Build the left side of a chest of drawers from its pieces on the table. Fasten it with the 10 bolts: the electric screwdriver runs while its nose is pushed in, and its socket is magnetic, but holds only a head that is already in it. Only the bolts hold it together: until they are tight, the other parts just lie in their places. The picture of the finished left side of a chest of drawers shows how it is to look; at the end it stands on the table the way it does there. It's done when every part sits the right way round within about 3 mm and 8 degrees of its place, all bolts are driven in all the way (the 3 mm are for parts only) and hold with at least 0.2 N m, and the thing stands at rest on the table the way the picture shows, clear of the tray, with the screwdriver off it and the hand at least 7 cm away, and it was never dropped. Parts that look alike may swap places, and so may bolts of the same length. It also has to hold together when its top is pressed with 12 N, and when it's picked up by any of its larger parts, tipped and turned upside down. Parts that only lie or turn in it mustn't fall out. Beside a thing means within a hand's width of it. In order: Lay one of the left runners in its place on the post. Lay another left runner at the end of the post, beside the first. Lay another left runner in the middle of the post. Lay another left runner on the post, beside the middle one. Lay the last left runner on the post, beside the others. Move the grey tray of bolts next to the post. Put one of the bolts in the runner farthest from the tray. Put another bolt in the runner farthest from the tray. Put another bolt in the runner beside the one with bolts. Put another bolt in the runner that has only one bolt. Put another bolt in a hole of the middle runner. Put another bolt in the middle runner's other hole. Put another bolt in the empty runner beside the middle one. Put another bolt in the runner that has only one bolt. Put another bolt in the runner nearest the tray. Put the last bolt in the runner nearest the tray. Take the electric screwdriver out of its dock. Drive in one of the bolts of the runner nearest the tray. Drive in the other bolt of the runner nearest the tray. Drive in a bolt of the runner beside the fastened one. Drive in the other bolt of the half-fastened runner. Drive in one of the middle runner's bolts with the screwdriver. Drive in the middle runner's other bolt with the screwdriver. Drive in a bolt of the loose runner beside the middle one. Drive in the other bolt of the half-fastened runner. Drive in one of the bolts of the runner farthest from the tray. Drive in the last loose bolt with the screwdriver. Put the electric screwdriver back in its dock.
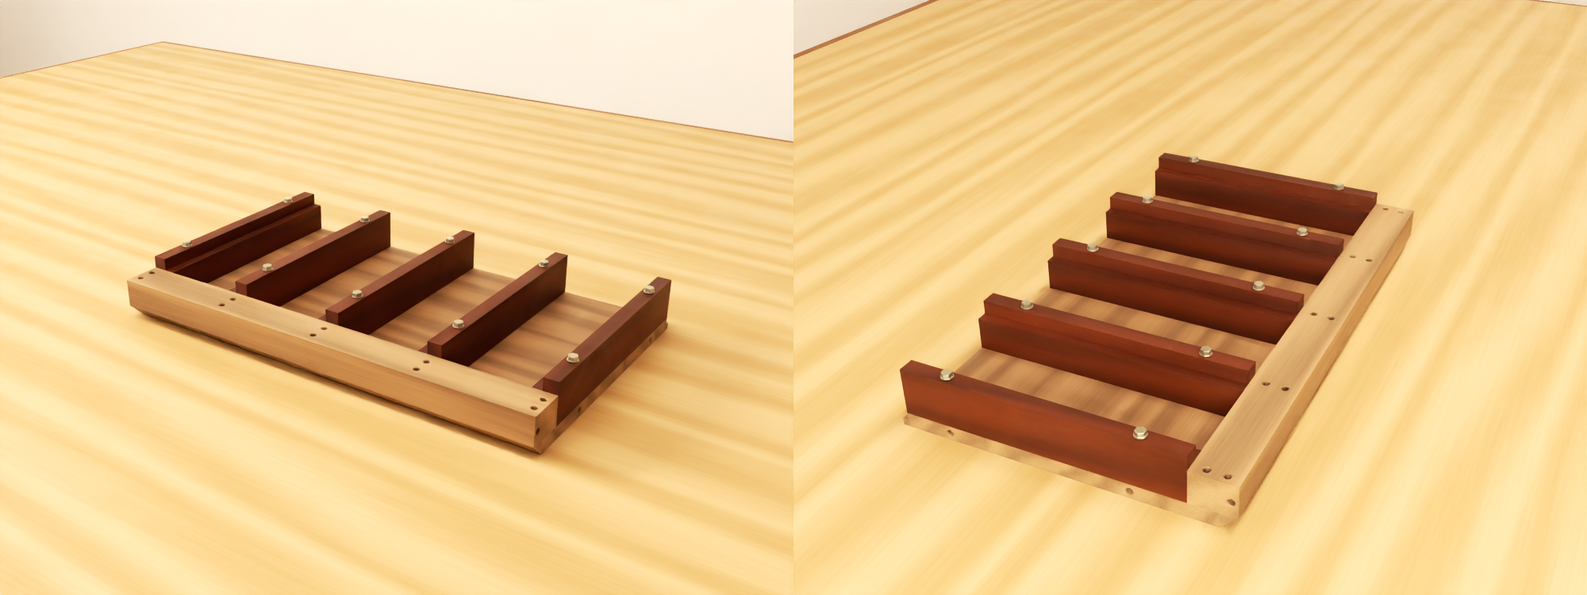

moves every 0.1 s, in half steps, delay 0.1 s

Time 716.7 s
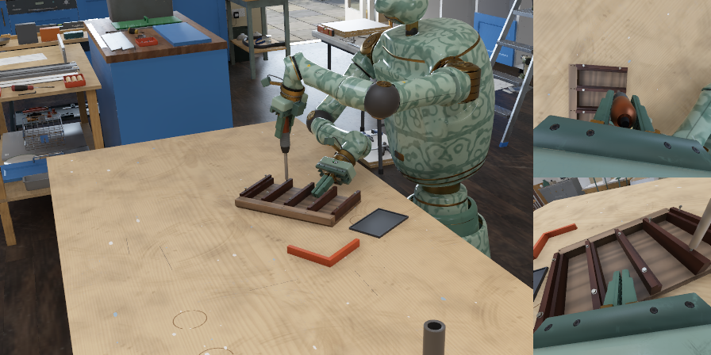C523 R521711716436545438430500572003e532687817 L498669734477595521565499576030e564629673

hold
L499510499
hold
L500510500
hold
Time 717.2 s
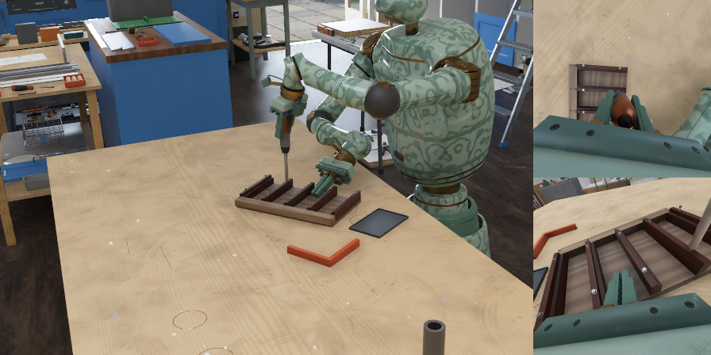C523 R521711716436545438430500572003e532687817 L498670734477595521565498576030e564629673

hold
L499510499
hold
hold
hold
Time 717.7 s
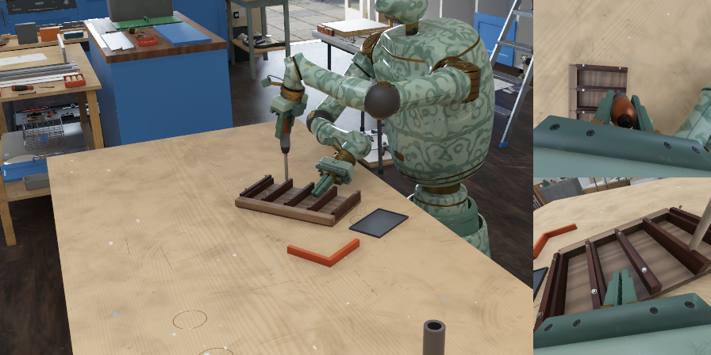C523 R521711716436545438430500572003e532687817 L498670734477595521565499576030e564629673

hold
L500510500
hold
hold
L500510500
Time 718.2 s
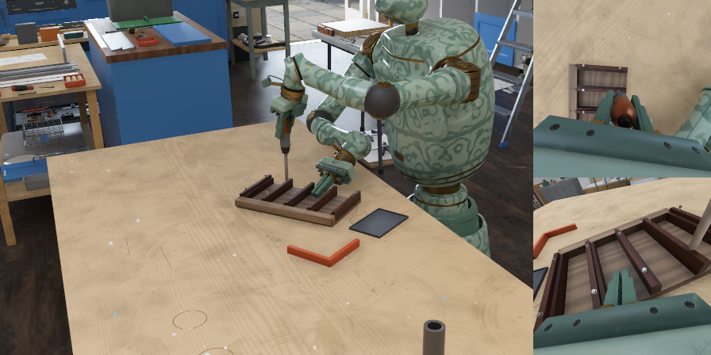C523 R521711716436545438430500572003e532687817 L498670734477595521565499576030e564629673

hold
hold
hold
L499510499
hold
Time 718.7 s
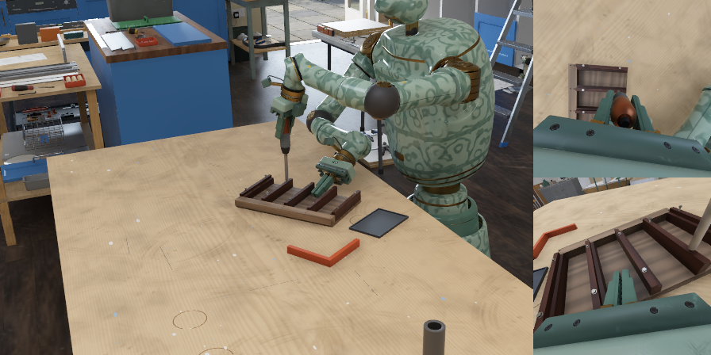C523 R521711716436545438430500572003e532687817 L498670734477595521565499576030e564629673

L500510500
hold
L500510500
hold
L500510500
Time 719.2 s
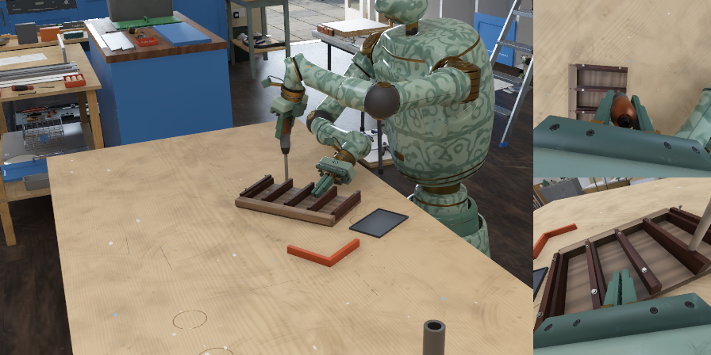C523 R521711716436545438430500572003e532687817 L498670734477595521565499576030e564629673

hold
L500510500
hold
hold
L500510500
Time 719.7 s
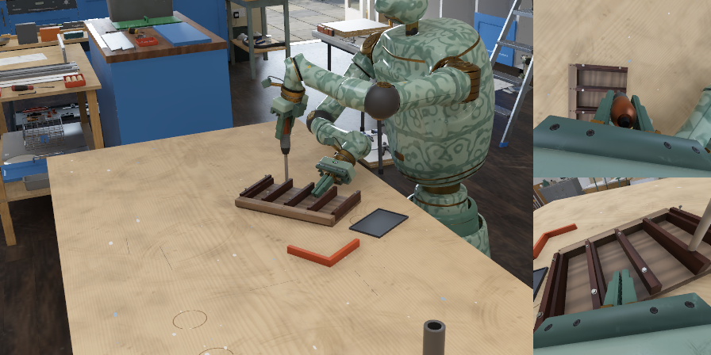C523 R521711716436545438430500572003e532687817 L498670734477595521565499576030e564629673

hold
L500510500
hold
L500510500
hold
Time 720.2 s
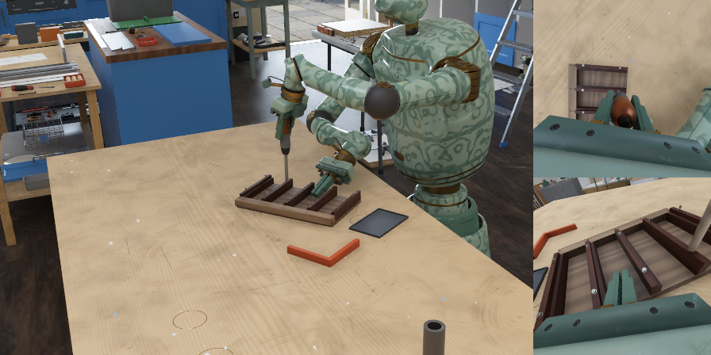C523 R521711716436545438430500572003e532687817 L498671734477595521565499576030e564629673

L500510500
hold
L500510500
hold
L500510500
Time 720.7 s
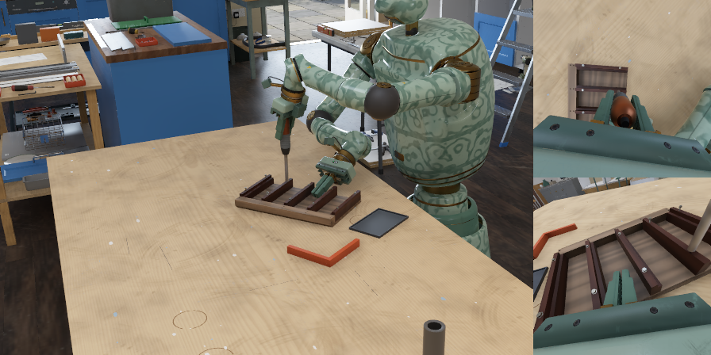C523 R521711716436545438430500572003e532687817 L498671734477595521565499576030e564629673

hold
hold
L500510500
hold
hold
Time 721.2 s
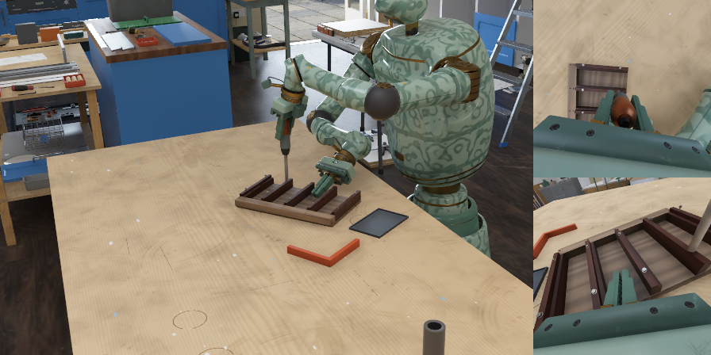C523 R521711716436545438430500572003e532687817 L498671734477595521565499576030e564629672

hold
hold
hold
hold
hold
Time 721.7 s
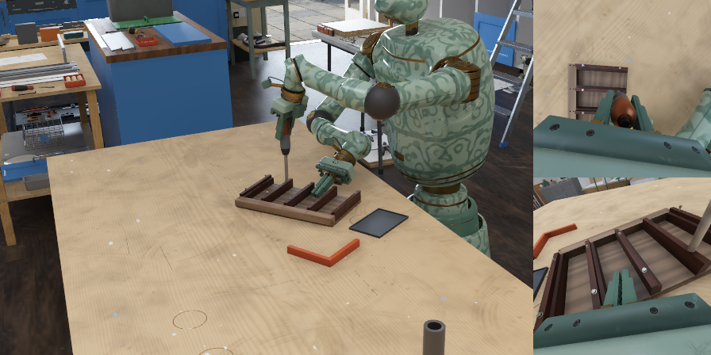C523 R521711716436545438430500572003e532687817 L498671734477595521565499576030e564629672

hold
hold
hold
hold
hold
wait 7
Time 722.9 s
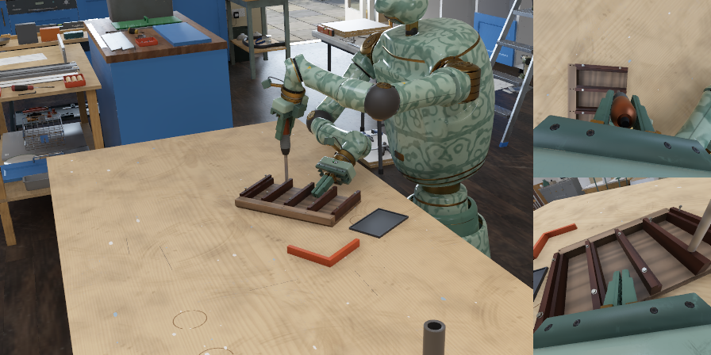C523 R521711716436545438430500572003e532687817 L498671734477595521565499576030e564629672

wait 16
L500506500
L500494500
L500482497
L496472490
L487462476
L473470453
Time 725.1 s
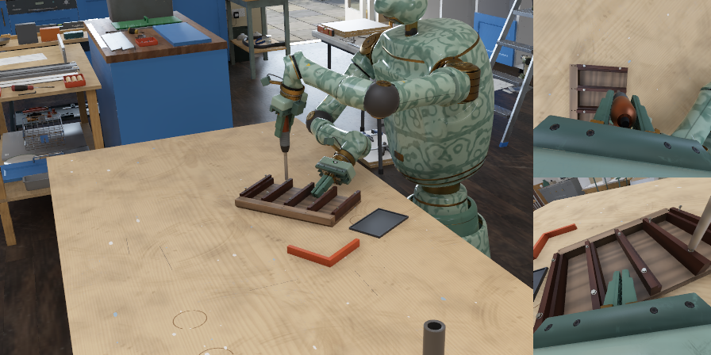C523 R521711716436545438430500572003e532688817 L497666732477595521565499576030e564626673

L460482435
L454490424
L456496425
L464500436
L474504455
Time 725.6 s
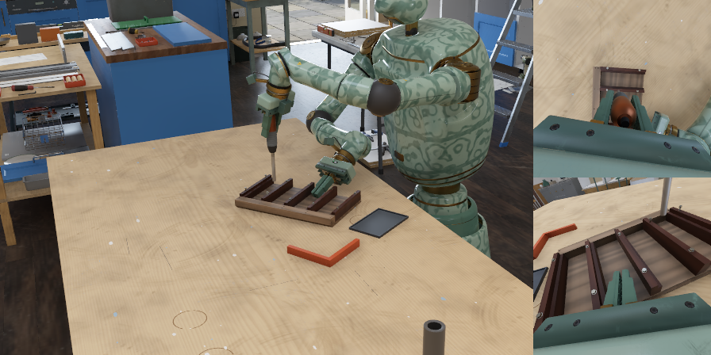C523 R521711716436545438430500572003e532687817 L486663715478595522565498576030e564627672

L484506476
L493508490
hold
hold
hold
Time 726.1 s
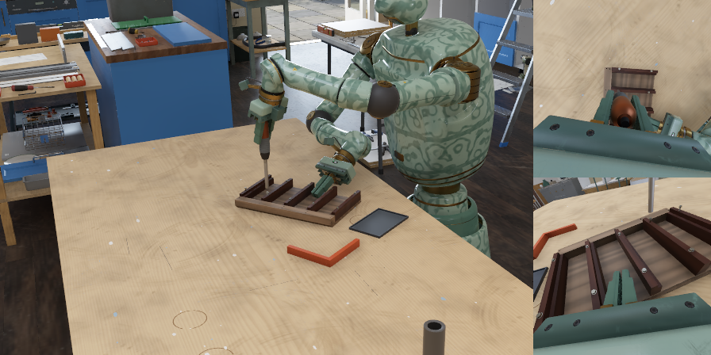C523 R521711716436545438430500572003e532687817 L483665710477595521565499576030e564628673

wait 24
L500500500
L500502500
L500506500
L500508500
L500508500
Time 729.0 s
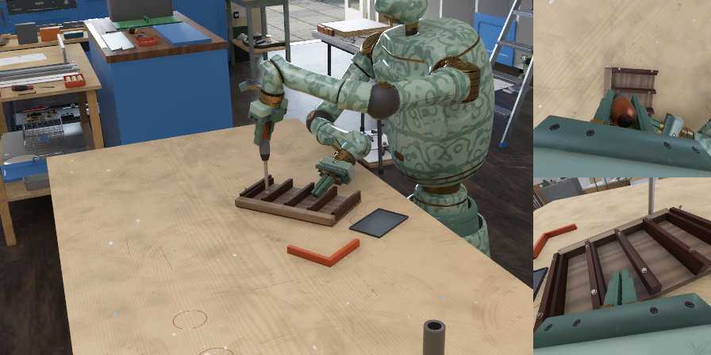C523 R521711716436545438430500572003e532687817 L483666710477595521565499576030e564629673

L500506500
L501504501
L501502501
hold
hold
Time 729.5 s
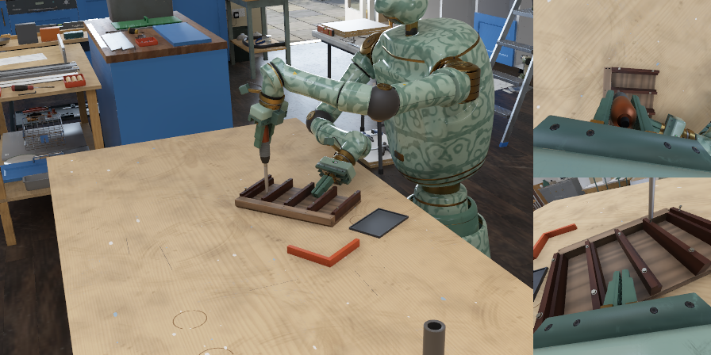C523 R521711716436545438430500572003e532687817 L483668710477595521565499576030e564630672

hold
hold
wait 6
L500504500
L500508500
L500510500
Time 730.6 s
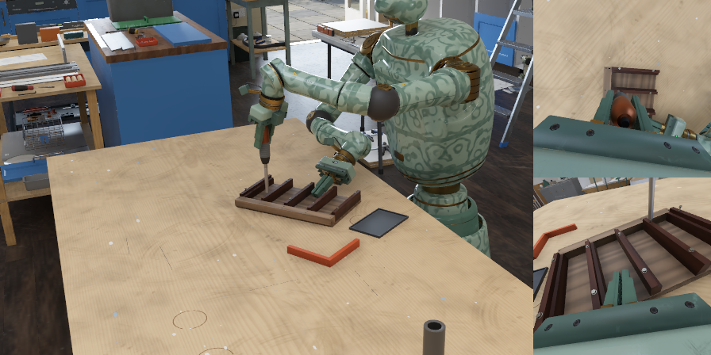C523 R521711716436545438430500572003e532687817 L483668710477595521565499576030e564630672

L501512499
L501512499
L500512500
hold
L499512499
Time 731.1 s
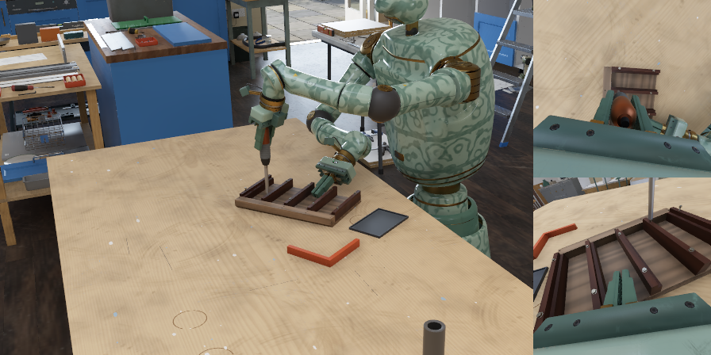C523 R521711716436545438430500572003e532687817 L483669710477595521565499576030e564631672

hold
L500510500
hold
L500510500
hold
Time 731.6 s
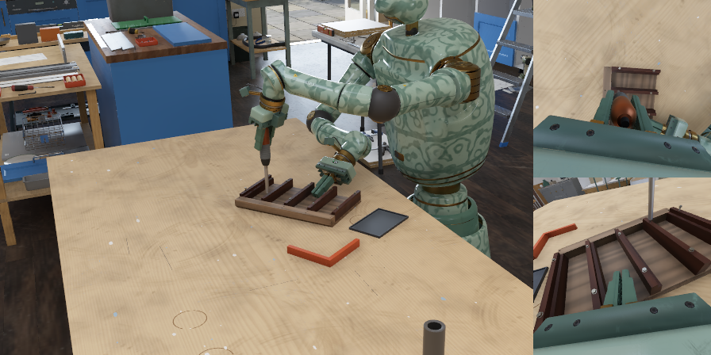C523 R521711716436545438430500572003e532687817 L483670710477595521565499576030e564631672

hold
hold
L500510500
hold
hold
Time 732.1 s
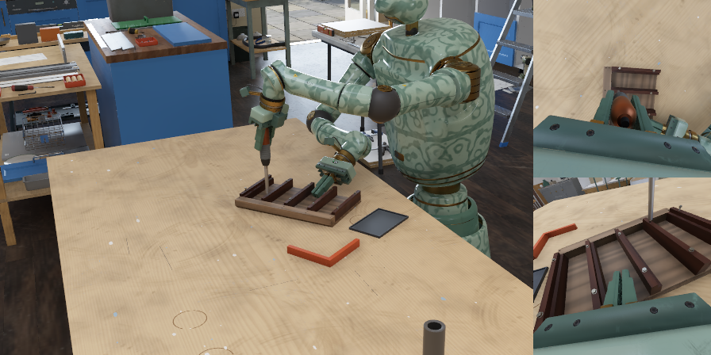C523 R521711716436545438430500572003e532687817 L483670710477595521565499576030e564631672

hold
L499510499
hold
L500512500
hold
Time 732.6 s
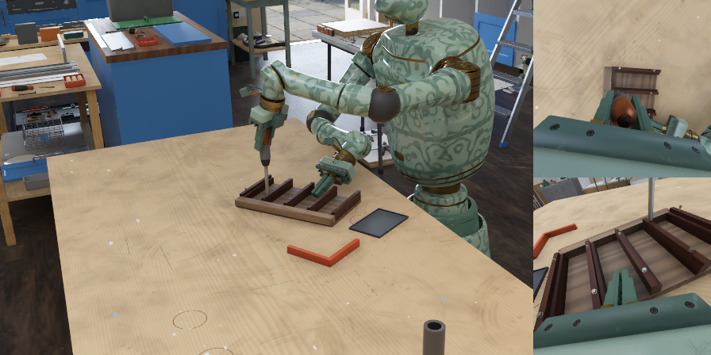C523 R521711716436545438430500572003e532687817 L483670710477595521565499576030e564631672

hold
hold
hold
hold
hold
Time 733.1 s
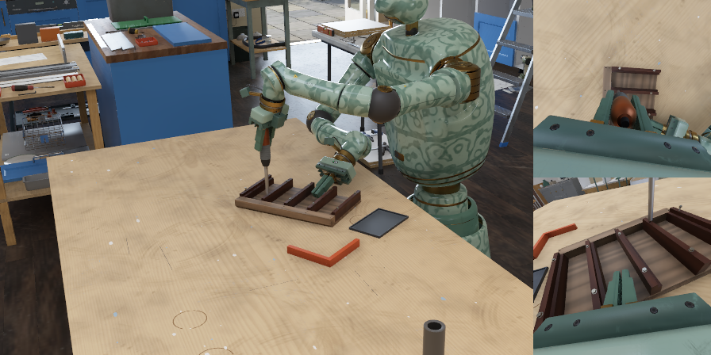C523 R521711716436545438430500572003e532687817 L483670710477595521565499576030e564631672

hold
hold
hold
L500512500
hold
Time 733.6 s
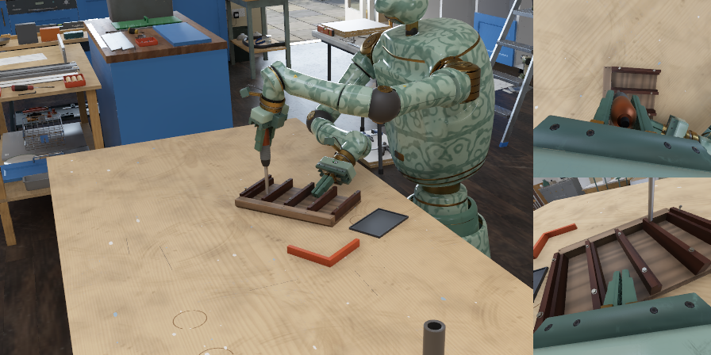C523 R521711716436545438430500572003e532687817 L483670710477595521565499576030e564631672

hold
hold
hold
hold
L499510499
